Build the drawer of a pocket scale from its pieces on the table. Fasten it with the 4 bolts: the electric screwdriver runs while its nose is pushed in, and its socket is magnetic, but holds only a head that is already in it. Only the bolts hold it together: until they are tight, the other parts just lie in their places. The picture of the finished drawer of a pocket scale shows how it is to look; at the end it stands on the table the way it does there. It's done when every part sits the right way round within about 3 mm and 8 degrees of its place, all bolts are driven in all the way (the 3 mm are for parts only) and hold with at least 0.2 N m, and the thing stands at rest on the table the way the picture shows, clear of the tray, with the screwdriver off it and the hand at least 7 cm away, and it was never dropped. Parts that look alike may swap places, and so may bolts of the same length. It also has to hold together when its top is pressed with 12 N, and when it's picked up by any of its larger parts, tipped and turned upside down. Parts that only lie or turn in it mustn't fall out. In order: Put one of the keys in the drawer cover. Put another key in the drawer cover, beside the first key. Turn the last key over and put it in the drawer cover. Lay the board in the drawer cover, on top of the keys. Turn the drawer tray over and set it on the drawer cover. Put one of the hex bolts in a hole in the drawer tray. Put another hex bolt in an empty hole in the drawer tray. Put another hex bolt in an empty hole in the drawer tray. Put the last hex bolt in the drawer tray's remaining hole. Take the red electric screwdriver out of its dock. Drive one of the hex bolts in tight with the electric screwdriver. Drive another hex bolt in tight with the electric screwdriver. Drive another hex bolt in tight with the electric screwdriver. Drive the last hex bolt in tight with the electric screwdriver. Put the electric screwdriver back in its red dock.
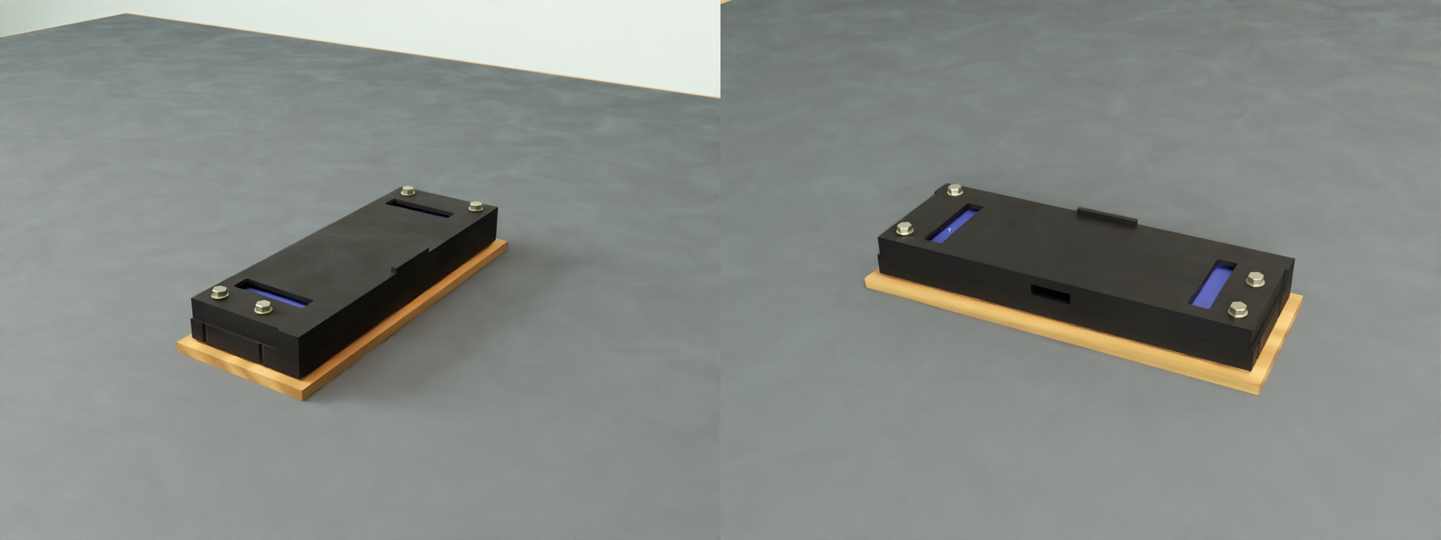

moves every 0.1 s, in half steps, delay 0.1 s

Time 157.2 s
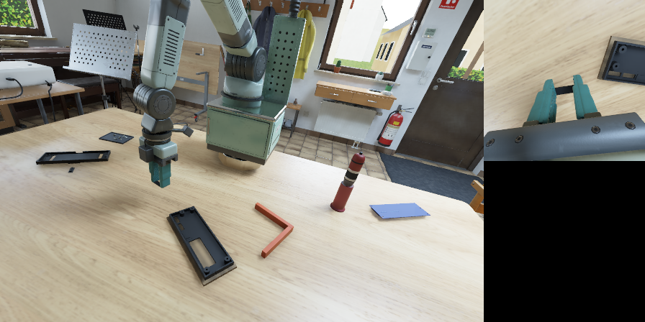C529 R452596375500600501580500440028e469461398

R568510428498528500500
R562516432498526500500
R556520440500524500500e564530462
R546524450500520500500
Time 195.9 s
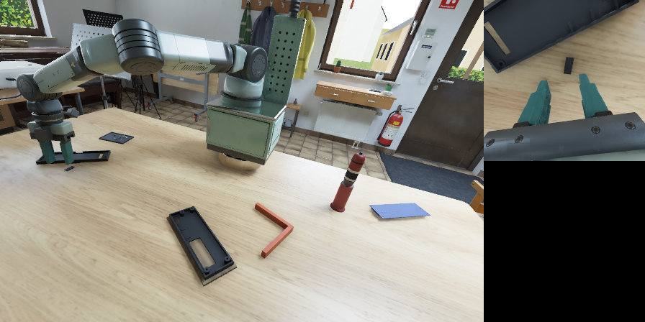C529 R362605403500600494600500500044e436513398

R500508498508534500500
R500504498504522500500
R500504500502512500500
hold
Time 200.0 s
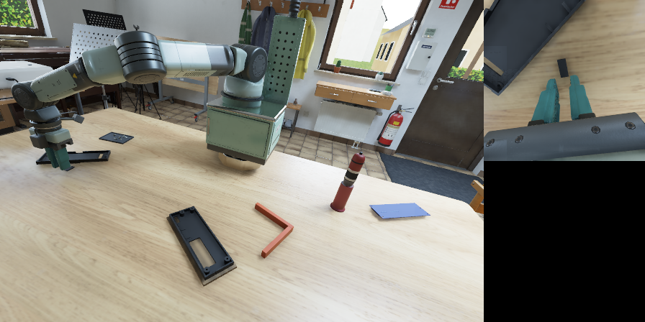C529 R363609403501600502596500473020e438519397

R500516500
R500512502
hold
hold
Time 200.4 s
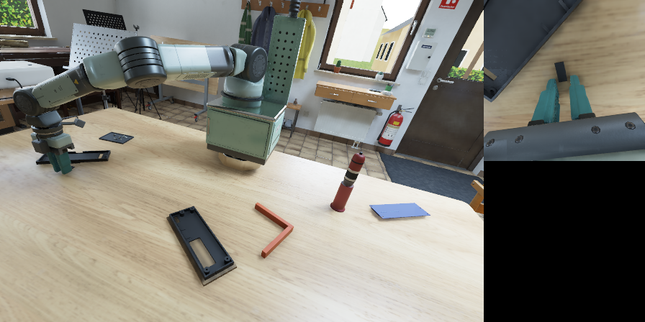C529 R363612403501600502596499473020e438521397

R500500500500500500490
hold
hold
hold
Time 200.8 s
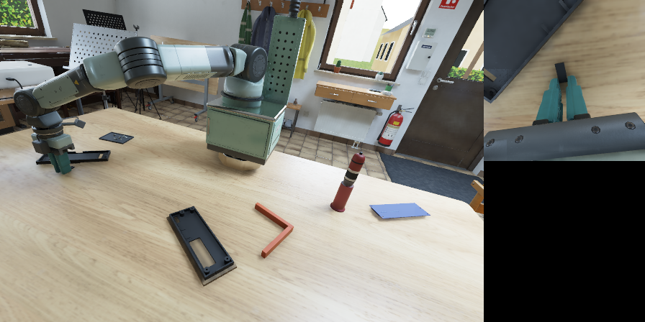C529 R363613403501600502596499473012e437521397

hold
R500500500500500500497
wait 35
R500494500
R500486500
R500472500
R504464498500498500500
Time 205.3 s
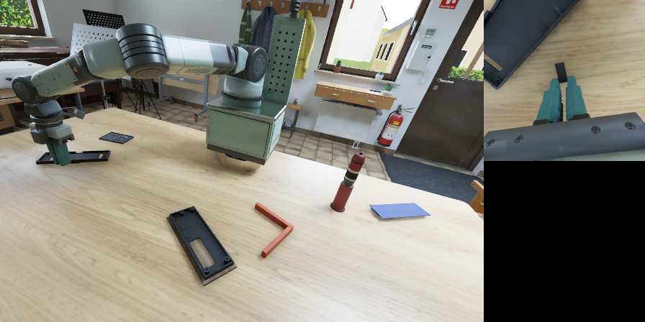C529 R367603401501600501597499475012e441513394

R578478464492480500500
R582480464492480500500
R584484462492478500500
R586490464492478500500e564460472
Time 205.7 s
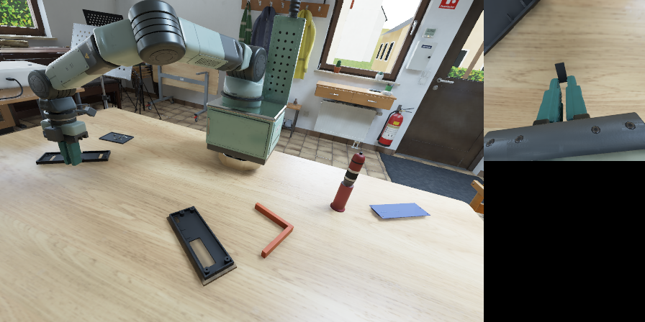C529 R381598394500600496599500488012e454502385

R584490462492480500500
R588490458492480500500
R590490460492478498500
R588492462492478498500
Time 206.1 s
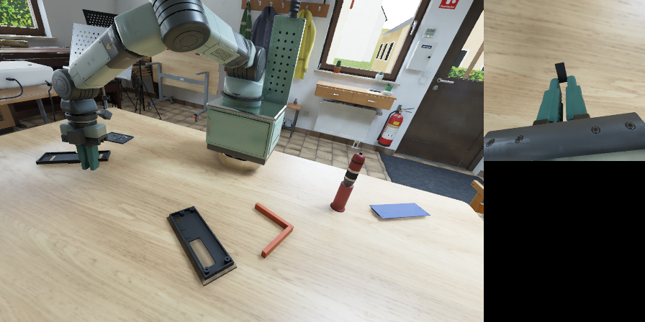C529 R400596386500599489600500504012e467493380

R590494460490478498500e560466490
R588496460490480498500
R586498460492480498500
R586500460492480496500
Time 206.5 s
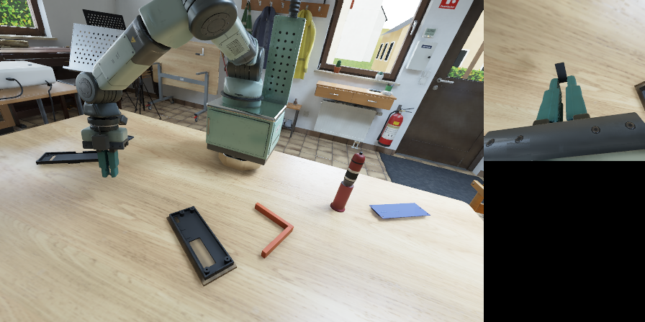C529 R418594377503598483598500519012e480486378

R588500462492478496500e552478498
R584500466492478496500
R586504462492478496500
R586508460492480496500
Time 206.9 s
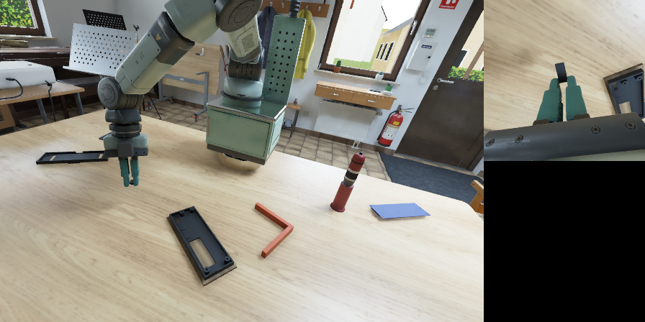C529 R436594369508597478594500534012e490481378

R586508462492480496500e548492500
R588508466492478496500
R584512470492480496500
R580516470492482496500e538502498
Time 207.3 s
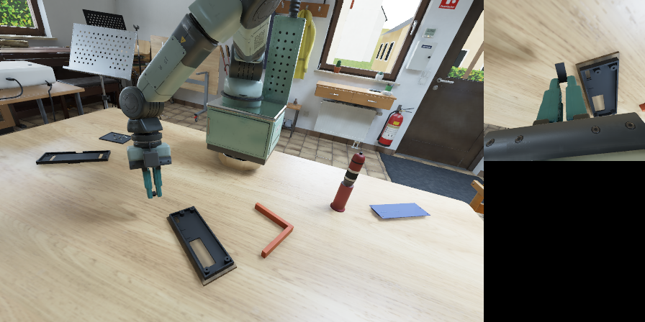C529 R454596361514596474588500548012e500479378

R566520474494484496500
R544524480496488496500
R524526488
R510524494
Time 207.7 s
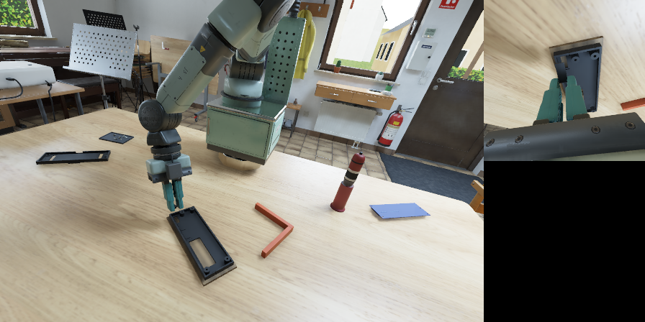C529 R467600356520594472582500557012e506481377

R504518496
R500510498
hold
R500500500
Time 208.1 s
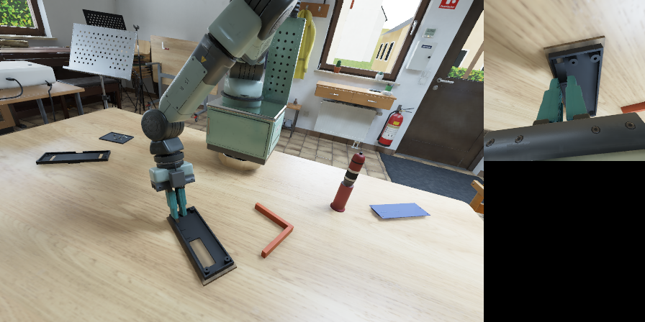C529 R469604355520594472582500558012e506484376

hold
R500500500
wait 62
R500500498500498502500
R500502498502498502500
R502502498502500502500
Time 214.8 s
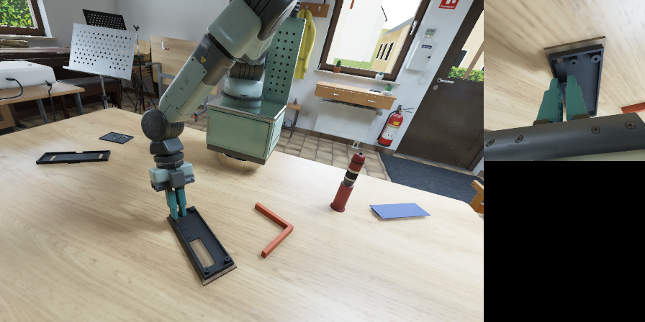C529 R469604355520594472581500558012e506484376

R502502498502502502500
R500506500502500502500
R500510500502500502500
R500514500
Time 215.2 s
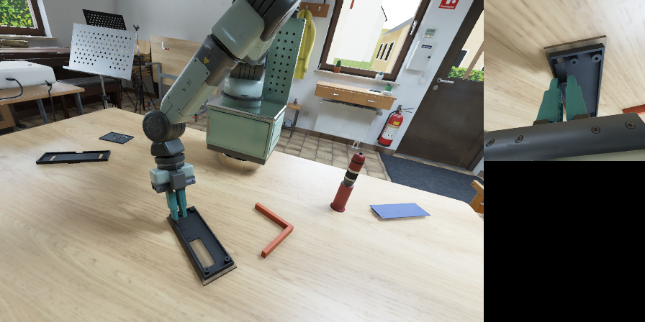C529 R469605354519595473581500558012e507484376

R500514500
R500512502
R500508500
R500504500
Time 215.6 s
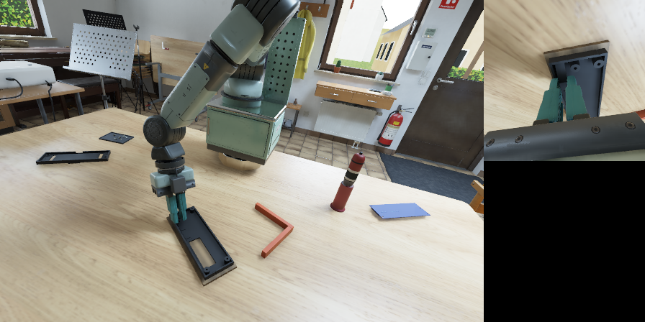C529 R469608355518595474582500558012e507486375

Re504506498
hold
hold
hold
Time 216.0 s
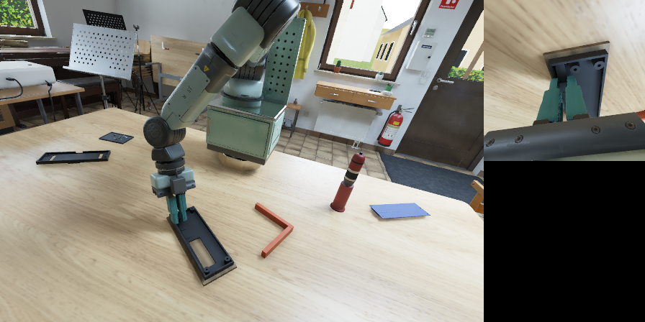C529 R469608355518595474581500558012e507487375

hold
hold
hold
R500500500500500500504
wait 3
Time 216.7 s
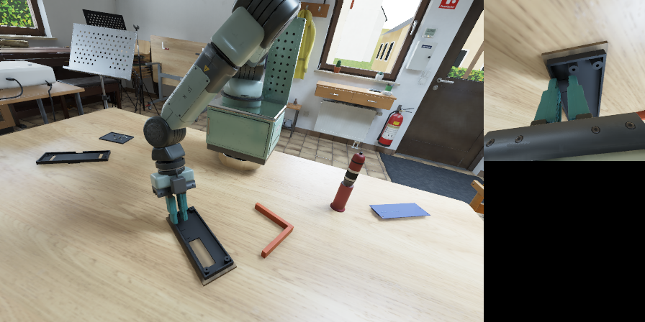C529 R469608355518595474581500558015e507487375

hold
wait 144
R502494500
R502484500
R502472500
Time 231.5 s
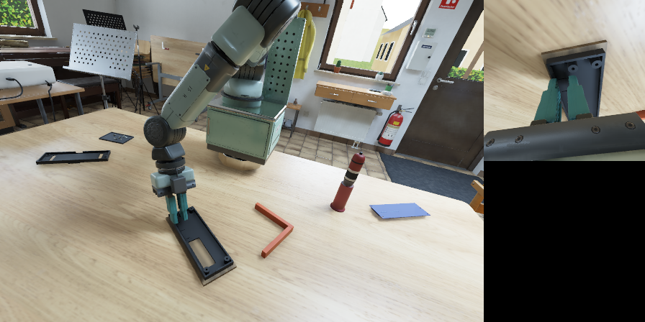C529 R469607355518595474581500558016e507487375

R506462500502498500540
R522458496506496504540
R540462490510492508540e556468522
R562470484514488512540
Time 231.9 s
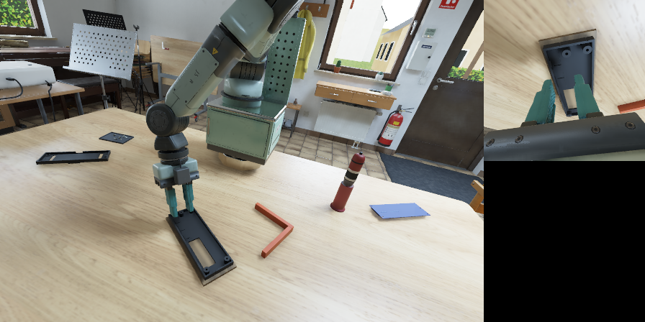C529 R472599354517596476580500559038e510480378

R578480480518484514540
R590486478520482516534e604500527
R598492479520480518500
R600496483518480518500
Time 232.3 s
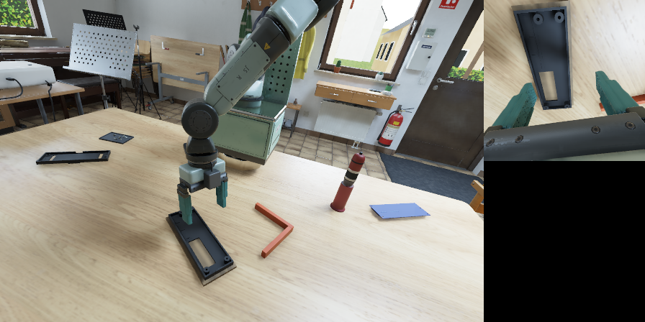C529 R489595350509599491573500569094e528477383

R598496485516482518500
R598496487514482518500
R598498491514484516500
R598500493512484514500
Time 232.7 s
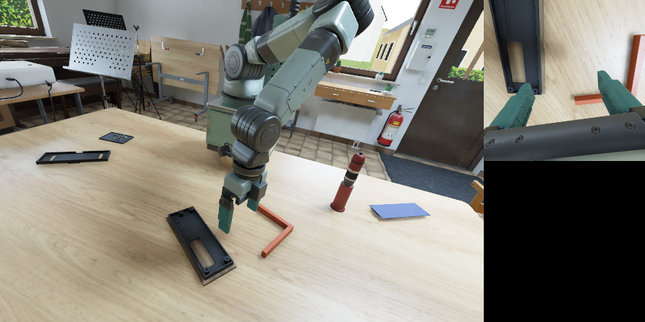C529 R509594347496600502563500578094e550481391

R598500495510484514500
R600498497508482512500
R600498501508482512500
R600500505506484510500
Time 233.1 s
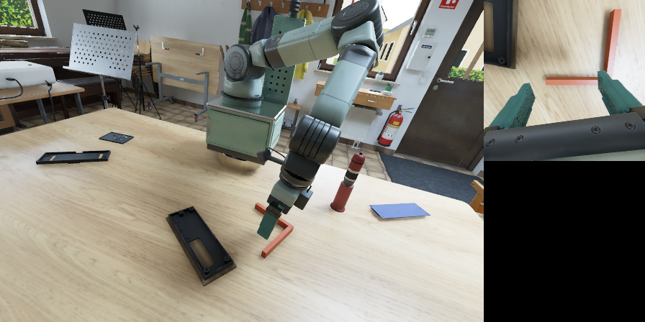C529 R530594346486599509553500585094e565488400

R604502507506484510500
R604502509504484508500
R604502513504484508500
R604502517502484506500
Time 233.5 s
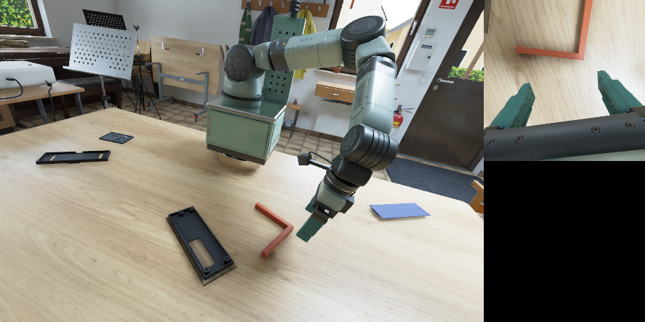C529 R551594348478597510543500590094e575494409

R606504523502484504500
R604504525502482502500
R600504527502482502500
R596504529500484500500
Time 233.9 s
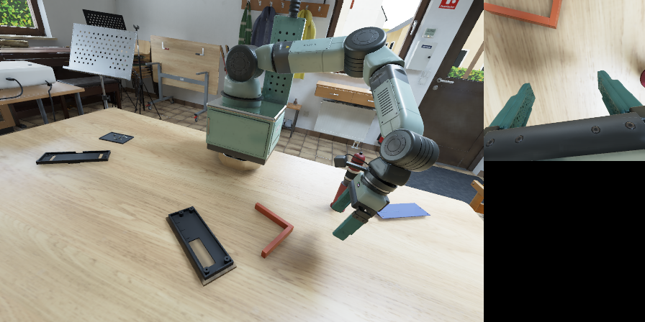C529 R573595352473596509531500595094e582499418

R596506533500484498500
R594508535500484496500
R598510541500482496500
R596510543498482494500
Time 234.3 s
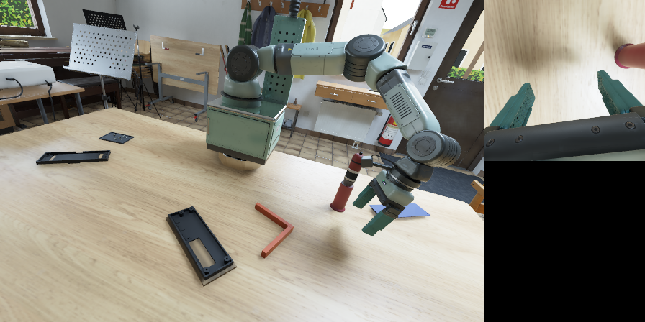C529 R593596359474596506520500598094e587502425

R594512547498482492500
R596510551500482490500
R594512555500480488500
R590512554500480486500
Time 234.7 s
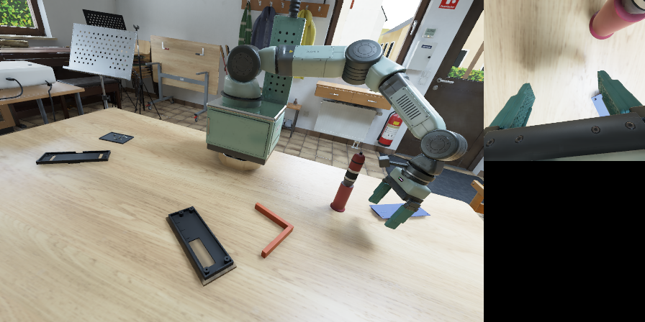C529 R613598369478598502507500600094e590505432

R588514554500480486500
R590518558502480484500
R586520556502480482500
R582520554502480482500
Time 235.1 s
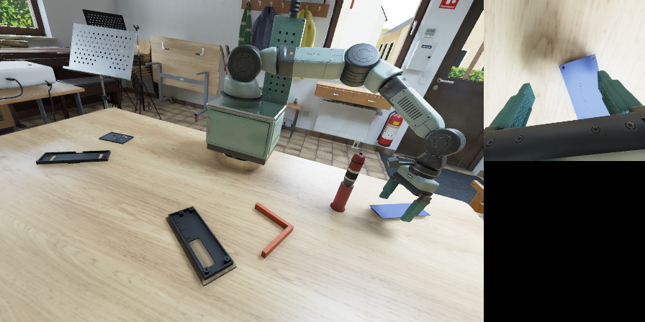C529 R631602381489599500492499600094e592508438

R570518548502482484500
R550514536502488488500
R530508522500492492500
R514504510500496494500
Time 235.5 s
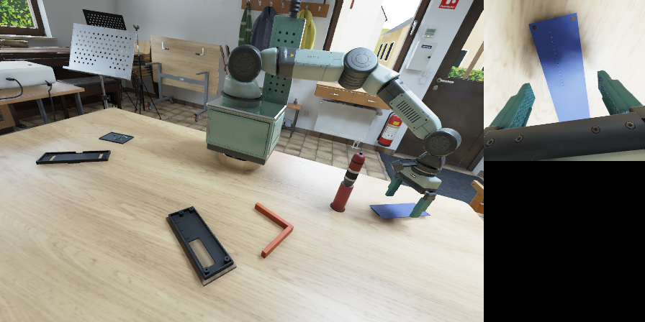C529 R644605389498600500481500598094e593511442

hold
R500498498
hold
hold
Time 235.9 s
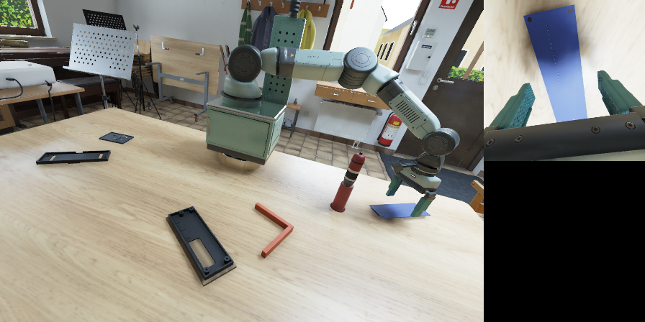C529 R645605390500600500480500598094e593511442

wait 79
R500502500500500500482
R502506500
R502510500
R502516500
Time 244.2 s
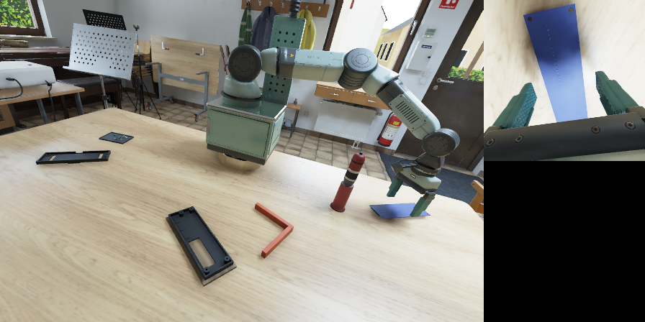C529 R645606390500600500480500598081e593511442

R502520498
R502522498
R502518500
R502512500
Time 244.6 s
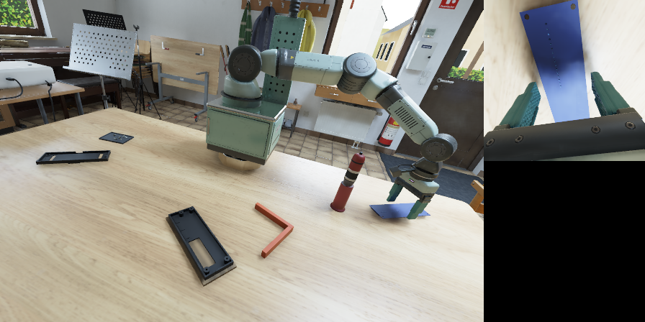C529 R646610390500600500480500598076e593514441

R500510500
hold
hold
R502500500500500500482
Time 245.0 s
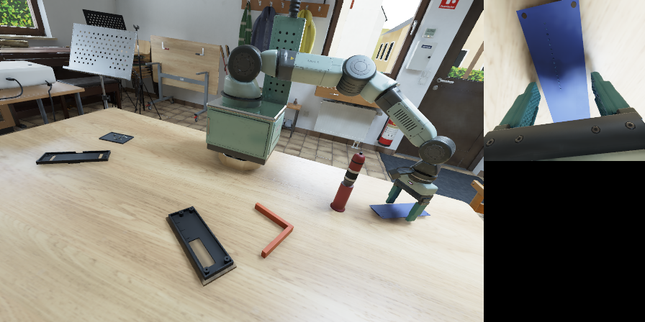C529 R646611390500600500480500598076e593516440

hold
R500500500
hold
hold
